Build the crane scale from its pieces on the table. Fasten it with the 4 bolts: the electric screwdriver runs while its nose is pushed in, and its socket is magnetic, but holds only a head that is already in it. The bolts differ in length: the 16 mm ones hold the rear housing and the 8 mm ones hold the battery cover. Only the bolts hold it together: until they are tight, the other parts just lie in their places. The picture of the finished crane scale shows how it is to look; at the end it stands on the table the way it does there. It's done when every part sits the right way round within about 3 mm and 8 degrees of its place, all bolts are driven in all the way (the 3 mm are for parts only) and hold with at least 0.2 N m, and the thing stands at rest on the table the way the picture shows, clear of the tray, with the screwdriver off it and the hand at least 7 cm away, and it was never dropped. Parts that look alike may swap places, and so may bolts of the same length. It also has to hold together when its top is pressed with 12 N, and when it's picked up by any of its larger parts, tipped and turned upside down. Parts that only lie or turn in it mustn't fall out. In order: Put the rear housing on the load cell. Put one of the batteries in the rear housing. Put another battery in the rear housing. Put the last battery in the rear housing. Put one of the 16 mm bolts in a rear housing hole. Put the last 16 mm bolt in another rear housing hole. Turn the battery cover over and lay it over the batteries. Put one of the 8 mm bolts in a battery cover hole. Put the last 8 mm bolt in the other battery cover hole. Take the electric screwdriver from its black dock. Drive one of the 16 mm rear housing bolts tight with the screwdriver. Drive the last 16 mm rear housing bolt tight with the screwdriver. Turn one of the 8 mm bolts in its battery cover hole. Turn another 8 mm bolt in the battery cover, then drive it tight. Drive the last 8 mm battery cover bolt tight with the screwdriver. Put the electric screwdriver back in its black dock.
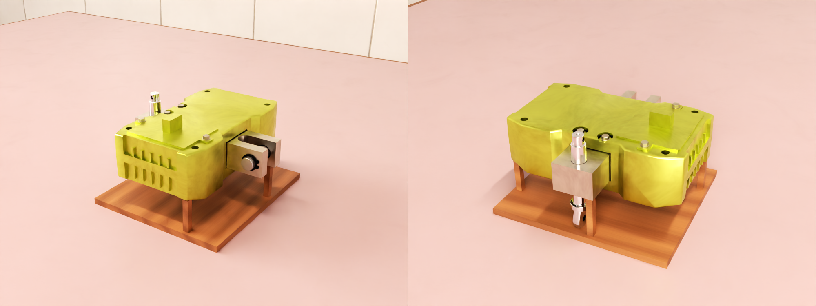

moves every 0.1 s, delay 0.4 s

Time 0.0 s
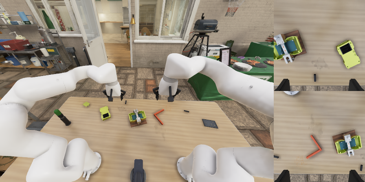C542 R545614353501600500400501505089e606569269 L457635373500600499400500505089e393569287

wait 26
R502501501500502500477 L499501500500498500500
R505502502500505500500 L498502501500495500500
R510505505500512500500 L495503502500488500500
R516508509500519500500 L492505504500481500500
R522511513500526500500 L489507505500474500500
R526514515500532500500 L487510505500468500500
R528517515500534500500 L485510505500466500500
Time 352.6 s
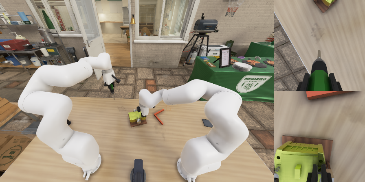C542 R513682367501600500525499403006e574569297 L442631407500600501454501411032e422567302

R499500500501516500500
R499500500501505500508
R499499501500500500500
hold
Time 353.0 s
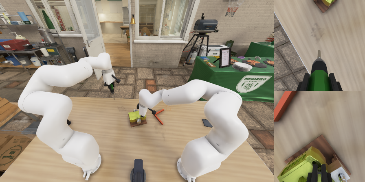C542 R513682367501600500457500410006e573568297 L442631407500600501454501411032e422567302

hold
hold
hold
hold
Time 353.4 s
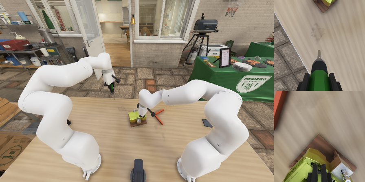C542 R513682366501600500444500417006e573568297 L442631407500600501454501411032e422567302

hold
hold
hold
hold
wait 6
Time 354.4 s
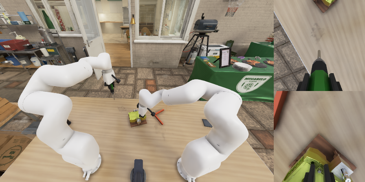C542 R513682367501600500445500417014e573568297 L442631407500600501454501411032e422567302

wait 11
R500500500500497500500
R500501500500488500500
R500501499500478500500
R500500499500465500500
R500499500500455500500
R500499501500450500500
R500500500500450500500
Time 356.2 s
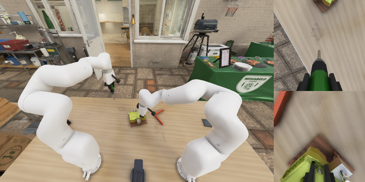C542 R513682367501600500455500411014e573568297 L442631407500600501454501411032e422567302

R500501500500450500500
R500501499500450500500e504501504
R501500501500450500500
R500500501500450500500
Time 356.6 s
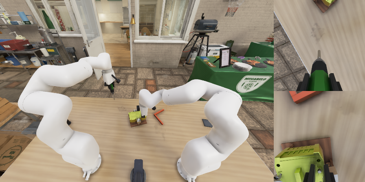C542 R513682367501600500520500402014e573568297 L442631407500600501454501411032e422567302

R499500500500449500500
R501500500500450500500
R500500499500450500500
R500500500500453500500
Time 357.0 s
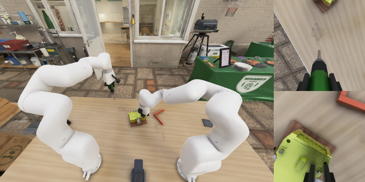C542 R513682367501600500581500442014e575569298 L442631407500600501454501411032e422567302

R500500500500462500500
R500500500500472500500
R499500499500486500500
hold
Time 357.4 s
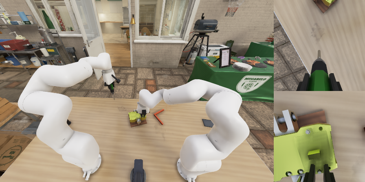C542 R513682366501600500599499512014e575569299 L442631407500600501454501411032e422567302

hold
hold
hold
R500500500500500500493
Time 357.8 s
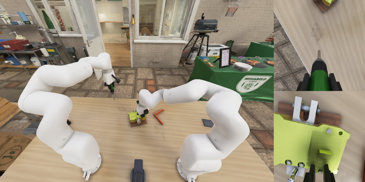C542 R513682366500600500589499545014e576569299 L442631407500600501454501411032e422567302

hold
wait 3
R500500500
hold
hold
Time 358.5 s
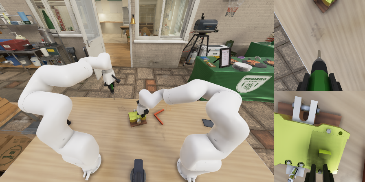C542 R513682366501600500590499544007e576569299 L442631407500600501454501411032e422567302

hold
hold
hold
hold
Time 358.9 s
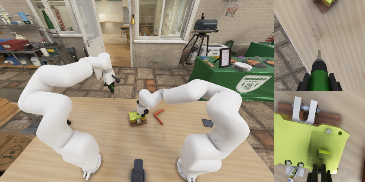C542 R513682366501600500590499544006e576569299 L442631407500600501454501411032e422567302

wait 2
R500501499
R500501499500505500500
R500502499499515500500
R501502499499528500500
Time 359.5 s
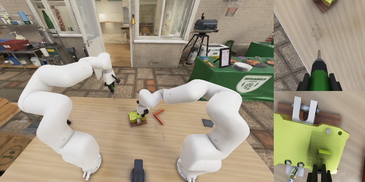C542 R513682366501600500590499544006e576569299 L442631407500600501454501411032e422567302

R501502499500540500500
R501502499500549500500
R501502499500551500500
R501502499500550500500
